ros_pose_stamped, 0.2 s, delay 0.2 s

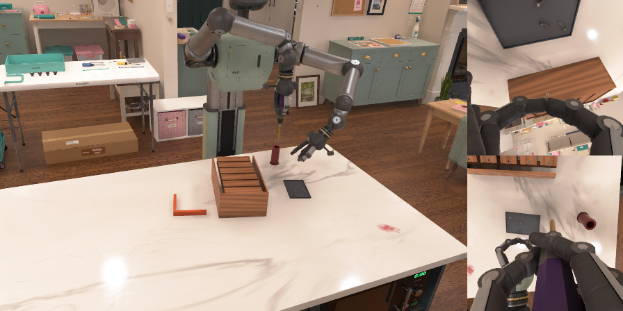R 429 50 1095, 5 -1 -100, -99 12 -5, 23, tips 0 -11 144, 23 -9 141, 0 30 146, -23 -8 141. L 535 103 902, -3 -68 -73, 89 -36 29, 0, tips 0 9 128, 23 -89 140, 0 -5 130, -23 -88 140. Base. Camera 1864 -815 1729, -81 36 -46, 38 92 5
right_pose: {position: {x: 0.4287, y: 0.0505, z: 1.0954}, orientation: {x: -0.662, y: 0.749, z: -0.017, w: 0.016}}
right_gripper: {position: 0.0233}
right_thumb: {thumb_x: 0.0000, thumb_y: -0.0105, thumb_z: 0.1442}
right_index: {index_x: 0.0230, index_y: -0.0085, index_z: 0.1411}
right_middle: {middle_x: 0.0000, middle_y: 0.0305, middle_z: 0.1463}
right_ring: {ring_x: -0.0230, ring_y: -0.0084, ring_z: 0.1413}
left_pose: {position: {x: 0.5350, y: 0.1029, z: 0.9022}, orientation: {x: 0.798, y: 0.478, z: -0.203, w: 0.306}}
left_gripper: {position: 0.0000}
left_thumb: {thumb_x: 0.0000, thumb_y: 0.0090, thumb_z: 0.1281}
left_index: {index_x: 0.0230, index_y: -0.0891, index_z: 0.1395}
left_middle: {middle_x: 0.0000, middle_y: -0.0047, middle_z: 0.1302}
left_ring: {ring_x: -0.0230, ring_y: -0.0877, ring_z: 0.1399}
base: {forward: 0.0000, left: 0.0000, turn_left: 0.000}

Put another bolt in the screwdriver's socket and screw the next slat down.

right_pose: {position: {x: 0.4289, y: 0.0502, z: 1.0962}, orientation: {x: -0.662, y: 0.749, z: -0.015, w: 0.016}}
right_gripper: {position: 0.0083}
right_thumb: {thumb_x: 0.0000, thumb_y: 0.0144, thumb_z: 0.1293}
right_index: {index_x: 0.0230, index_y: -0.0088, index_z: 0.1409}
right_middle: {middle_x: 0.0000, middle_y: -0.0054, middle_z: 0.1320}
right_ring: {ring_x: -0.0230, ring_y: -0.0094, ring_z: 0.1413}
left_pose: {position: {x: 0.4606, y: 0.0960, z: 0.9273}, orientation: {x: 0.615, y: 0.513, z: -0.389, w: 0.456}}
left_gripper: {position: 0.0006}
left_thumb: {thumb_x: 0.0000, thumb_y: 0.0040, thumb_z: 0.1251}
left_index: {index_x: 0.0230, index_y: -0.0807, index_z: 0.1437}
left_middle: {middle_x: 0.0000, middle_y: 0.0023, middle_z: 0.1273}
left_ring: {ring_x: -0.0230, ring_y: -0.0807, ring_z: 0.1436}
base: {forward: 0.0000, left: -0.0001, turn_left: 0.000}
